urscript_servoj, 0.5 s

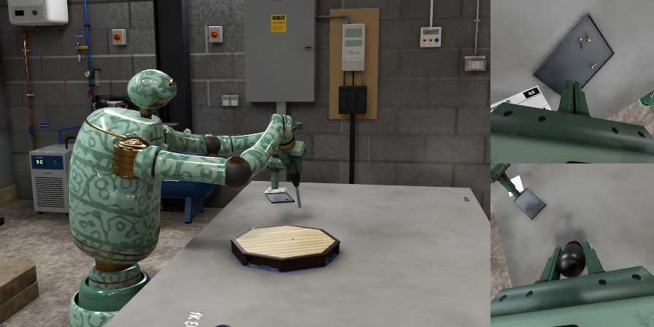R joints 96 10 -62 77 100 -89 26, 641 64 958, 28 54 -79, 88 -47 -1, 36. L joints 81 48 -47 50 125 -127 -8, 602 451 804, -6 -32 -95, -76 -60 25, 2. Torso joints 184. Base. Camera 417 -1952 1373, 3 98 -19, 100 -3 -2
servoj([1.6799, 0.1792, -1.0860, 1.3505, 1.7538, -1.5561, 0.4593]) # right
rq_move(172) # right
servoj([1.4119, 0.8375, -0.8179, 0.8700, 2.1840, -2.2186, -0.1430]) # left
rq_move(251) # left
set_torso([0.184])
set_base([0.000, 0.000, 0.0000])

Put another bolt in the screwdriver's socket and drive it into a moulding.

servoj([1.5152, 0.0155, -1.0740, 1.3707, 1.4341, -1.2168, 0.3859]) # right
rq_move(195) # right
servoj([1.4608, 0.8272, -0.9071, 0.7186, 2.2707, -2.1079, 0.6276]) # left
rq_move(255) # left
set_base([0.000, 0.000, -0.0004])
